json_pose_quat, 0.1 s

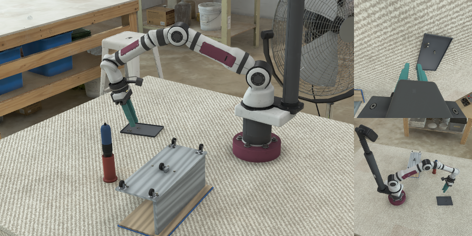R 170 -431 72, -21 19 -96, -92 -37 12, 20. Camera 1475 824 887, -71 -57 -41, -61 79 -3
{"arm": {"position": [0.170, -0.431, 0.072], "rotation": [0.022, -0.815, 0.561, 0.142], "gripper": 0.020}}

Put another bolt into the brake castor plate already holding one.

{"arm": {"position": [0.134, -0.462, 0.052], "rotation": [0.033, -0.886, 0.444, 0.130]}}
